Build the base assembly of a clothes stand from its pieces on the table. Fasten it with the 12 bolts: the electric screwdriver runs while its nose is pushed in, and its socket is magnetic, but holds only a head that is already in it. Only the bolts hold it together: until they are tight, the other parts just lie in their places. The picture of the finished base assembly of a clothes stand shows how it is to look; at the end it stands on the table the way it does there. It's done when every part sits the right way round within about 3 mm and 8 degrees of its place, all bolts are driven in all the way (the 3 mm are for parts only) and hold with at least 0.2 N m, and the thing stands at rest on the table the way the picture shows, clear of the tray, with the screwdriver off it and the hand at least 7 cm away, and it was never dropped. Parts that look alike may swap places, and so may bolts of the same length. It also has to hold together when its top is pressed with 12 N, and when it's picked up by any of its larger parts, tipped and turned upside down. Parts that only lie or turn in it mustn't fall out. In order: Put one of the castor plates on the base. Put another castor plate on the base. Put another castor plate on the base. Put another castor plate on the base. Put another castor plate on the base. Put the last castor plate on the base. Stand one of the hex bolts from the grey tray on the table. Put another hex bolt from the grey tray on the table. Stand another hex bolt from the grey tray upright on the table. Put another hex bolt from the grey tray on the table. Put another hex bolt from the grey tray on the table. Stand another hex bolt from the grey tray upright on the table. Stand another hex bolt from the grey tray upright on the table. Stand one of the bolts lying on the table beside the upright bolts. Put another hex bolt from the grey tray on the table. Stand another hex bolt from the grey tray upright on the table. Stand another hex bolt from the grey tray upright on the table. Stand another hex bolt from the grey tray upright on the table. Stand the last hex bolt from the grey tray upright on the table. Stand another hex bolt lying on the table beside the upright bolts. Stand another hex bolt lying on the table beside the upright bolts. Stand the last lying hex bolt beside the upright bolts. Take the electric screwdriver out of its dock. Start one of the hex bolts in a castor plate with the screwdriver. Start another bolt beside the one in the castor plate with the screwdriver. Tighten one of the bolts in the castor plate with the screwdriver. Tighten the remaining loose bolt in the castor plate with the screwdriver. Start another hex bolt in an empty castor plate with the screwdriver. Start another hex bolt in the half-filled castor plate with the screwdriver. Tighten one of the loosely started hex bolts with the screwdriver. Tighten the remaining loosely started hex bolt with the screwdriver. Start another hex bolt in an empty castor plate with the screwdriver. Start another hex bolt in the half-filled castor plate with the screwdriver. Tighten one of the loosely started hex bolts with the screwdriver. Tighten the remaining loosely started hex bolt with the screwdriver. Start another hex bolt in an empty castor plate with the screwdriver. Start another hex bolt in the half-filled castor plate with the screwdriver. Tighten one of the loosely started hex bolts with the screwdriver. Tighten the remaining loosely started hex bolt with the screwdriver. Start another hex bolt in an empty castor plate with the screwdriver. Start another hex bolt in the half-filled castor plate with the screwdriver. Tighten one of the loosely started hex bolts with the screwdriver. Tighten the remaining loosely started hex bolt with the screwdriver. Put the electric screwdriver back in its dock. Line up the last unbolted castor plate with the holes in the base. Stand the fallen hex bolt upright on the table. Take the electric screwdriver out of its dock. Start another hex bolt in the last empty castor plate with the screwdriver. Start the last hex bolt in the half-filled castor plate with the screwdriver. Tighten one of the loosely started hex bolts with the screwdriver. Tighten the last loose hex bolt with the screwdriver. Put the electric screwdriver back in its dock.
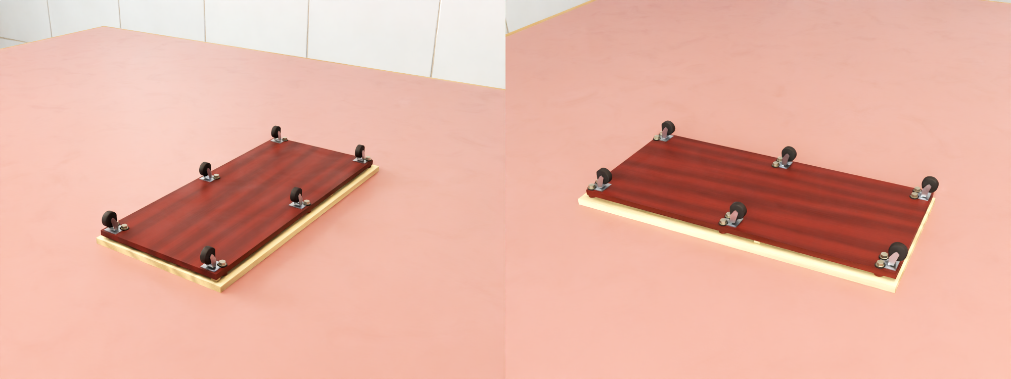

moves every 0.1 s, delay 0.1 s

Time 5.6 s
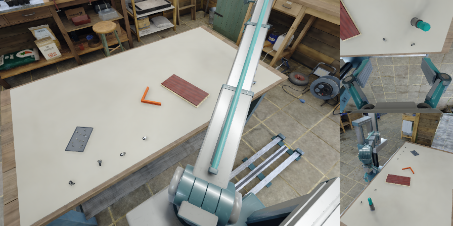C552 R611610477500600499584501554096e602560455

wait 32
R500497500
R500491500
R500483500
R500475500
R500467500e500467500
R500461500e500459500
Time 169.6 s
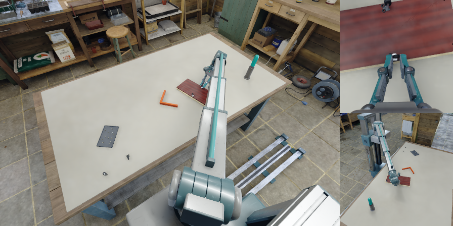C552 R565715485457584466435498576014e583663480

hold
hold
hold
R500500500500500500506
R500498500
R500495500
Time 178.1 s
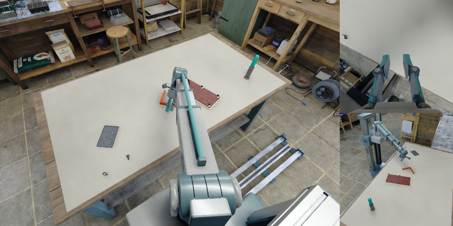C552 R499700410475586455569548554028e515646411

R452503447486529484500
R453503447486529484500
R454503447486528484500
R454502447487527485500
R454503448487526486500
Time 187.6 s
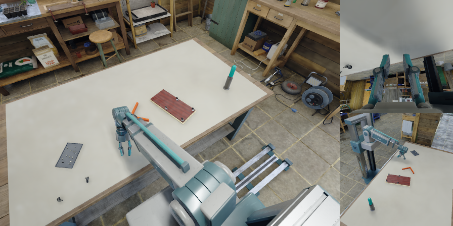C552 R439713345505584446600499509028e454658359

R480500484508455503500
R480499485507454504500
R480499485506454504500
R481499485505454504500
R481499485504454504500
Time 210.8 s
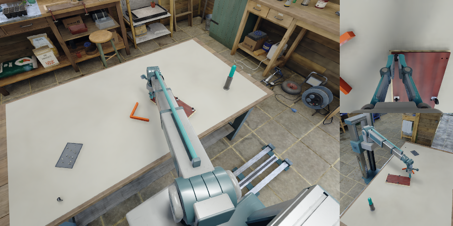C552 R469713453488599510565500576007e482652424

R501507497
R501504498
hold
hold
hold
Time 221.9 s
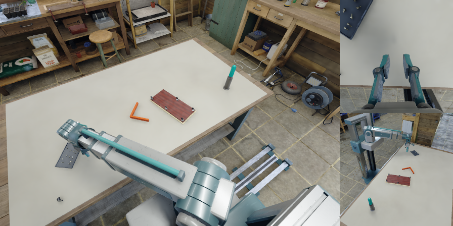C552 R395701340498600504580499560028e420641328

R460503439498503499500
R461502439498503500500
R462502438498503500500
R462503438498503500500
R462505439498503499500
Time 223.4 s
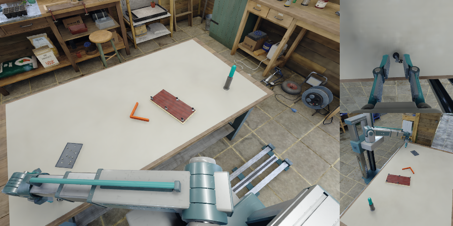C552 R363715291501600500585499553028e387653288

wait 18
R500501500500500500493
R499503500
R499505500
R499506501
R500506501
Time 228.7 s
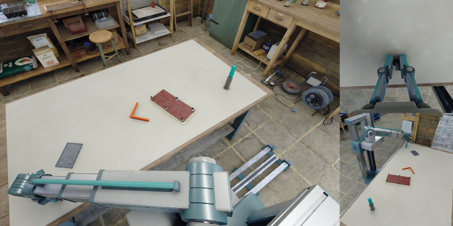C552 R363721292501600500585499552014e386658289

R501496502500519500500
R501498502500528500500
R502499502500534500500
R502499502500534500500
R503500501500529500500
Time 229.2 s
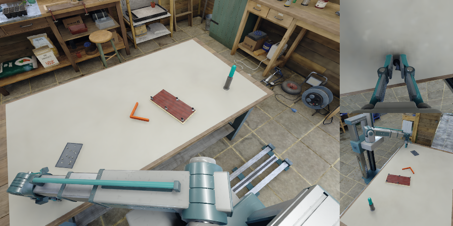C552 R363720292501600500596499529014e387657289

R502502501500519500500
R501503500
R500504500
hold
hold
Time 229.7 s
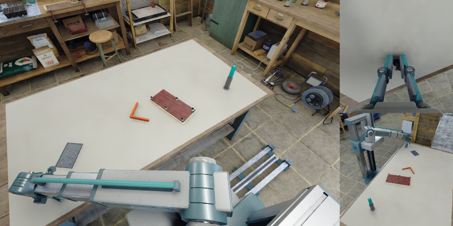C552 R364720293501600500600499503014e387657290

R500501500
hold
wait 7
R500500500500500500514
R500500500500500500510
hold
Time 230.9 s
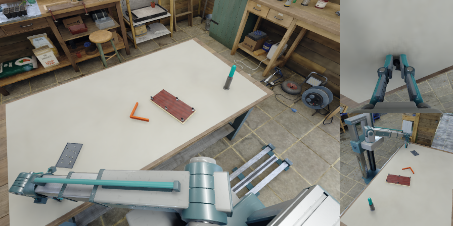C552 R364721293501600500600499503014e387658290

hold
hold
R500496500
R501490500498500500500
R501486500494501500500
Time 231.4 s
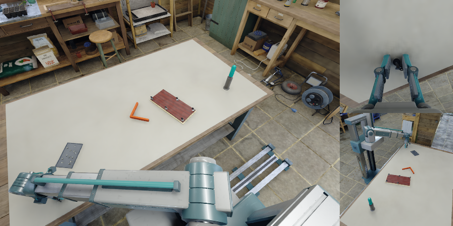C552 R364720293501600500600499503024e387658290

R501487499488501500500
R500490499481501500500
R500492499474501500504
R499493500468501500500
R500492501463501500500
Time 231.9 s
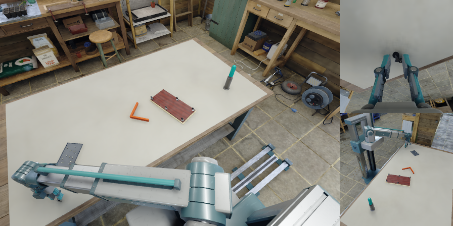C552 R364716292501598479600499502028e388655298

R500492501459501500500
R500491502458501500500
R500493503459501500500
R500496503462501500500
R499498502466501500500
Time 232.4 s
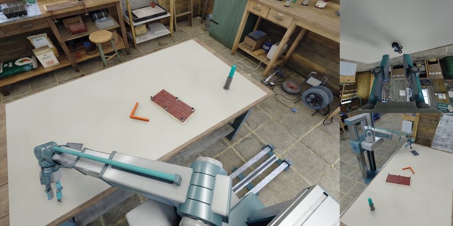C552 R364713292500573432600500500028e387663321

R500501501470501500500
R500502501475501500500
R500503500479501500500
R500507500485501500500
R500511499491500500500
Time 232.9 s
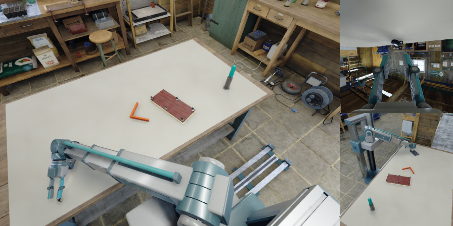C552 R364713293499543410600500499028e386679334

R500512499
hold
hold
hold
hold
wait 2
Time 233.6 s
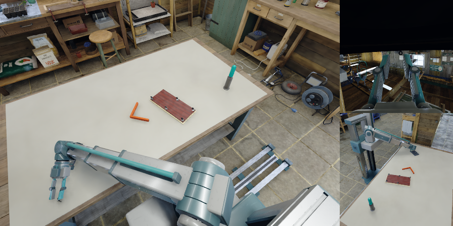C552 R364717292499538407600500499028e386686335

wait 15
R500501500500500500492
R500503500
R499505501
R499506501
R499506502
R499507502
R499507502
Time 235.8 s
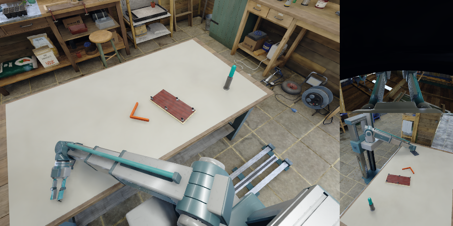C552 R364718293499538407600500499020e385687336

R500506501
R500504500
R500503500
R500502500
R500502500
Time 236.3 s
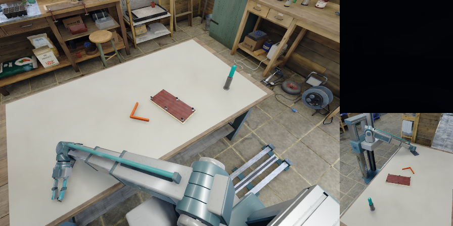C552 R364720293499538407600500499020e385689336

hold
R500502500
hold
R500500500
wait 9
R500500500500500500489
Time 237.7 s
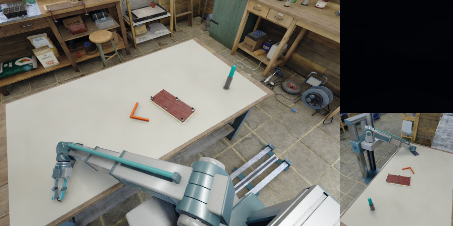C552 R364721293499538407600500499020e385689336

hold
hold
hold
hold
R500499500500500500495
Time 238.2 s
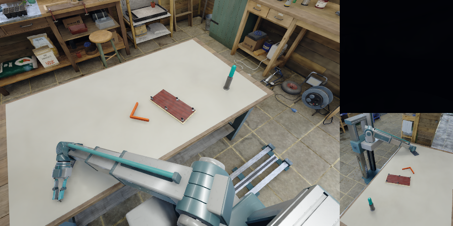C552 R364721293499538407600500499014e385689336

R500496500
R500493500
R500489500
R500486500
R500483500
R500485500
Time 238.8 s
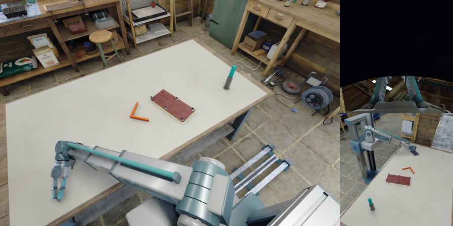C552 R364718293499538407600500499014e385687336

hold
hold
hold
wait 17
R501497502
R504489506501501499500
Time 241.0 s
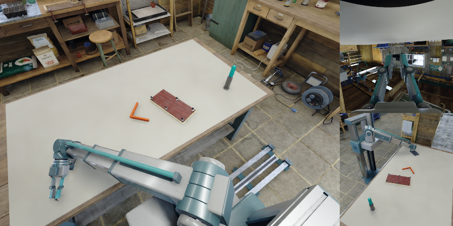C552 R364714293499538407600500499014e385683336

R509480512504501499500
R517473522506502498500
R524472532509502498500
R531476543510503497500
R535483550512503497500
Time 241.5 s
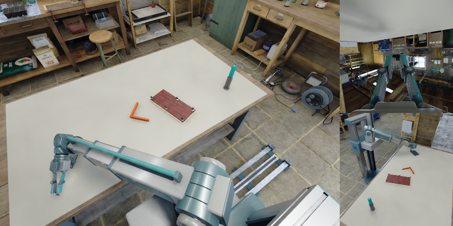C552 R368707299498543410600498497014e390674340

R538488556513503496500
R538492558514503496500
R539493559514504496500
R539495559515504496500
R538496560516504496500
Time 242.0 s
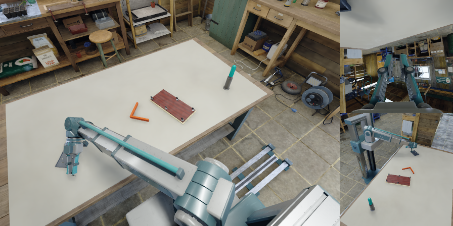C552 R382702320496558418600495492014e404662353

R538498560516504496500
R539500560517504495500
R540500561517504495500
R540501561518504495500
R540501561518504495500
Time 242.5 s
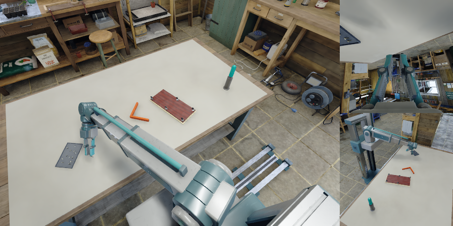C552 R397701343496574433598492484014e419653365

R539502561518504495500
R539501560518504495500
R539500560519505495500
R539500559519505495500
R540500560519505495500
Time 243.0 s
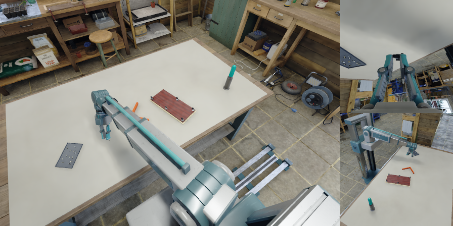C552 R413701367497588452597490476014e431647376

R540501560519504495500
R540501561519504495500
R540500560519504495500
R541500560519505495500
R542501560519505495500
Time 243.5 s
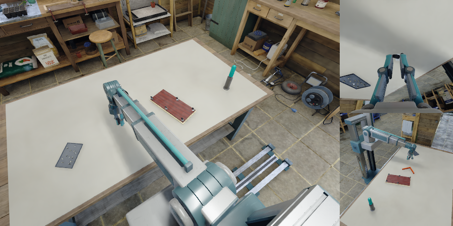C552 R429701390501597475594491468014e443642384

R541501560519505495500
R540501561519504495500
R539501562519504495500
R539501562518504495500
R539502561518504495500
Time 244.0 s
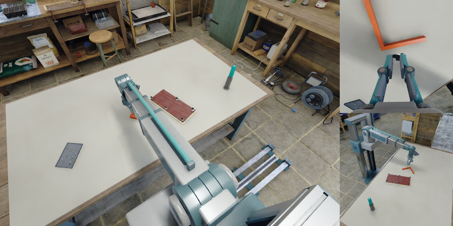C552 R445701413506600499591494460014e454641392

R540502559517504496500
R540502558517504496500
R541502559517504496500
R541502560516504496500
R540502561516504496500
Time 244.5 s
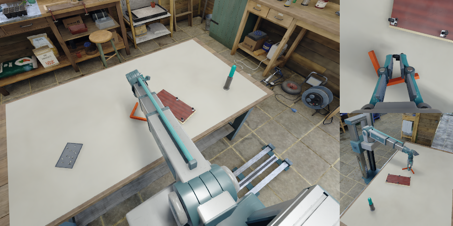C552 R461702436512597521589499454014e464643402

R540503561515504496500
R539503560514504496500
R537505557513503496500
R533508553512503497500
R528514544510502498500
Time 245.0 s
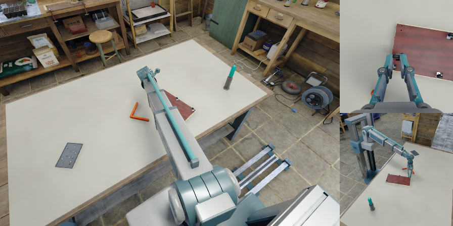C552 R477703460519590538586503449014e474647414

R522519534508502498500
R514523522506501498500
R508521512504501499500
R504515505
hold
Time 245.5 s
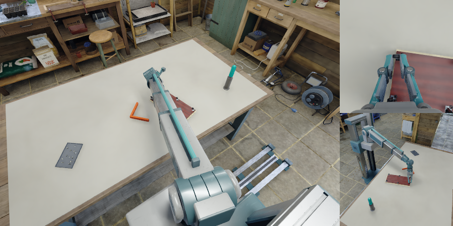C552 R485710473523585547585507448014e479656422

hold
hold
hold
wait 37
R499503501
R499510501501500500500
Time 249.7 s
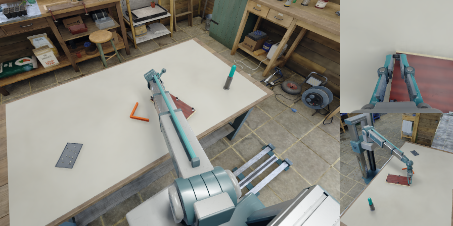C552 R485712473523585548585507447014e480658422

R499513501502500500500
R500511501
R500506500
hold
hold
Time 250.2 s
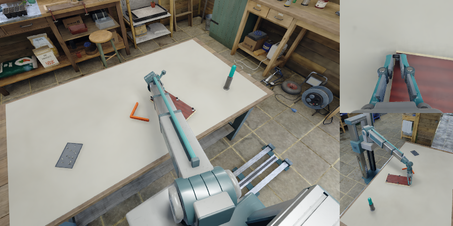C552 R485715473523584549585508448014e480661422

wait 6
R500501500
R500503500
R500506500
R500506500
R500500500
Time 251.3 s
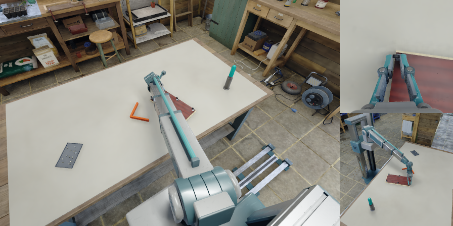C552 R485716473523584550585508448014e479662422

hold
hold
hold
hold
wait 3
R500500500500500500515
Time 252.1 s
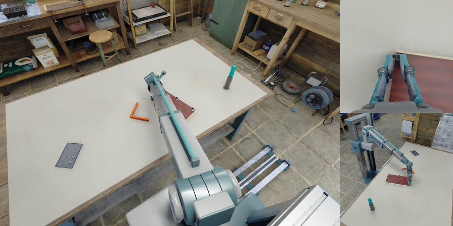C552 R485716473523584549585508448014e480662422

R500500500500500500510
hold
hold
hold
hold
